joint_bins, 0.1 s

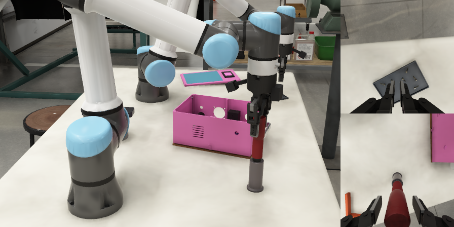R joints -1 -4 117 112 90 20, 490 -291 197, -1 0 -100, 36 93 0, 60. L joints -23 19 108 127 90 -27, 619 510 87, 0 0 -100, -8 -100 0, 10. Camera 427 -1422 690, -14 91 -38, 99 15 -2

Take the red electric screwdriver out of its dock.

128 129 130 130 128 128 179 128 128 129 128 128 114 30
